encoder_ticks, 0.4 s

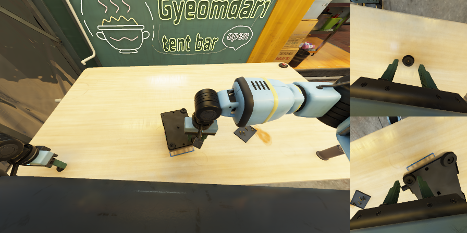R joints 112 27 -102 115 83 -79 89, 402 -78 125, 1 0 -100, 1 100 0, 46. L joints 49 99 -65 113 82 -52 19, 294 537 31, 0 0 -100, 0 100 0, 54. Torso joints 434. Base. Camera 173 3 576, 60 2 -80, 4 -100 0
3320,2359,893,3361,2992,1143,3062,46,2611,3169,1312,3329,2979,1462,2263,54,434,0,0,2048

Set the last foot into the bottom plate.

3351,2477,905,3372,3028,1129,2903,74,2598,3153,1300,3319,2957,1482,2273,54,433,0,0,2048
